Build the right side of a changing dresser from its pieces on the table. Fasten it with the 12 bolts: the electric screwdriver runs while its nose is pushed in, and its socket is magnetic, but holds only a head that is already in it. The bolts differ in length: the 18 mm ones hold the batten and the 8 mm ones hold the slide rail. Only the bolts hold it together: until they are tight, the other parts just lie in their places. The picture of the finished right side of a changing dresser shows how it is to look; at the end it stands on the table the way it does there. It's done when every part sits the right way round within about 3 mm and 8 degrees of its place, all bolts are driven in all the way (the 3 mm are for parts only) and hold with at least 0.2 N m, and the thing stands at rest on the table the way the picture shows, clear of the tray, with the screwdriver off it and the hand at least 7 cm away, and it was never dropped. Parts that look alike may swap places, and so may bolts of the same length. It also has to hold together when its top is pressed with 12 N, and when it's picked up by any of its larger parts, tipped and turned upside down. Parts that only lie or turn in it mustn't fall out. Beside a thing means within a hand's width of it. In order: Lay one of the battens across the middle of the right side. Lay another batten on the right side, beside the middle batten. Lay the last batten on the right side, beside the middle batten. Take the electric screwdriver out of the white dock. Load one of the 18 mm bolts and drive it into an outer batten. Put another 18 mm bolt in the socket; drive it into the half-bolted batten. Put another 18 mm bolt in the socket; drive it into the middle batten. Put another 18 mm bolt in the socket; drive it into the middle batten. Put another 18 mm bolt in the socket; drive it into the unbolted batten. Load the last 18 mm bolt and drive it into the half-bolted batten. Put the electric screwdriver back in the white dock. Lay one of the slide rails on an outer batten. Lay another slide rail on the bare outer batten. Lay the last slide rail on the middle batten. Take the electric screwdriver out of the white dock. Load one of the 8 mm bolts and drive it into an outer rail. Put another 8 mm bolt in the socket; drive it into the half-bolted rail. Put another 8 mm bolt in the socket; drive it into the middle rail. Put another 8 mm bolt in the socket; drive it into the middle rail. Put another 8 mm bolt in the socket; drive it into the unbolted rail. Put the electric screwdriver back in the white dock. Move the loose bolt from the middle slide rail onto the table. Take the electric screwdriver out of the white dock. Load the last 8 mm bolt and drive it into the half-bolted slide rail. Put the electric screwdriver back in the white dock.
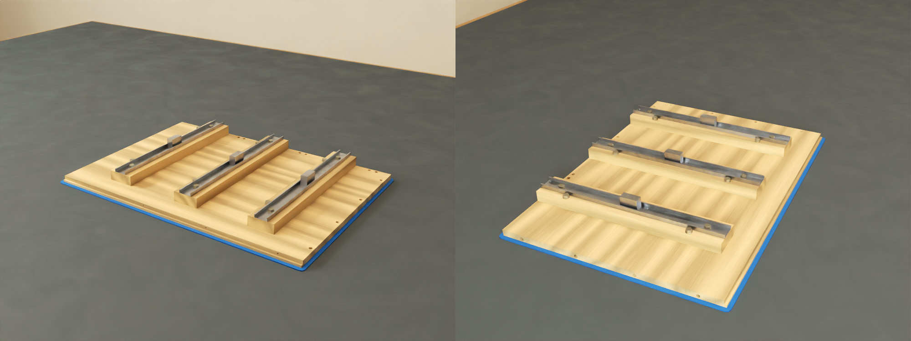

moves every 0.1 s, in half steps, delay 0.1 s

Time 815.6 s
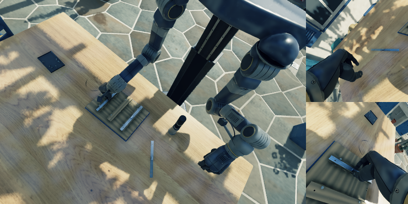C563 R467717353515598489423519561000t515536624i516555626m507544566r490542559l479540554e525671407 L582668263501600501577499564011t515471625i515435625m507456574r490459566l479461559e613671329

R498500505
hold
R499500503t500504499i500496499
R499500503t500501500i500499500
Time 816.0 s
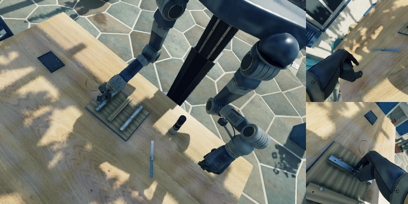C563 R467717354515598489423519561000t515536624i516554626m507544566r490542559l479540554e526671408 L583668263500600501577499564011t515471625i515435625m507456574r490459566l479461559e613671329

Rt500499500i500501500
Rt500498500i500503500
Rt500497500i499504500
Rt500495500i499508500m500500501r500500501l500500501
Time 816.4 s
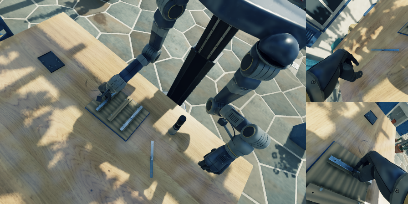C563 R467717354515598489423519561001t515534625i516556626m507544566r490542559l479540554e526671407 L582668263500600501577499564011t515471625i515435625m507456574r490459566l479461559e613671329

Rt500493500i498512500m500499503r500500502
Ri498512499m500499505r500500503l500500503
Rt500498500i499505500m499500505r500500503
Ri500499500m499500505r500500503l500500503
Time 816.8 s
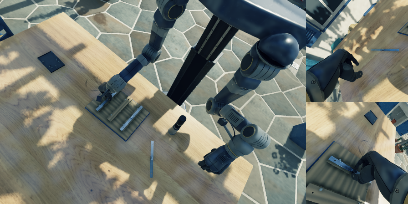C563 R467717354515598489423519561012t515528625i515566625m507543569r490541561l479540555e526671408 L582668263501600501577499564011t515471625i515435625m507456574r490459566l479461559e613671329

Rt500501500m500500502
Rm500500502r500499503l500499503
R501496502
R503494501
